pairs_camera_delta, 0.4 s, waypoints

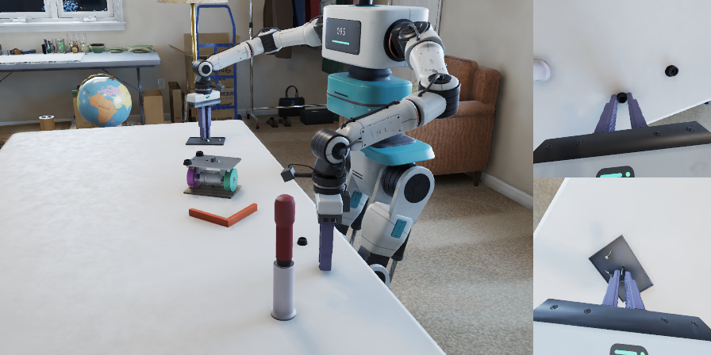R -242 -171 2036, 0 94 34, -68 25 -69, 12. L 127 181 1116, 0 94 35, 3 -35 94, 23. Base. Camera 572, 0 -94 -34

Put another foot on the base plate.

R: position x=+0 y=+0 z=+0 | L: position x=-20 y=-43 z=+21 rotation rx=+0.0 ry=+0.2 rz=+0.1 grip=-23 | base forward=+0 left=+0 turn_left=+0.0
